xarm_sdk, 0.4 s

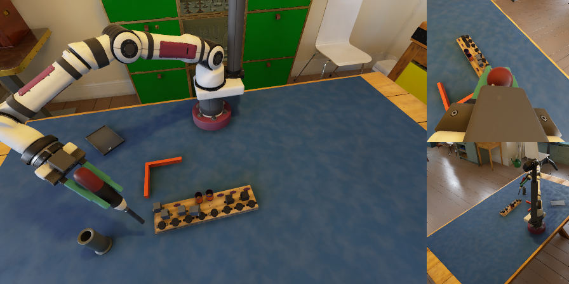R 422 -299 203, 44 63 -65, 82 -58 0, 30. Camera 654 -95 614, -63 9 -77, 18 98 -3
arm.set_servo_cartesian([421.7, -298.8, 203.3, -179.6, -49.7, 54.6])
arm.set_gripper_position(323)

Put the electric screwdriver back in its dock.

arm.set_servo_cartesian([438.7, -333.0, 238.0, -177.6, -42.8, 37.8])
arm.set_gripper_position(1)
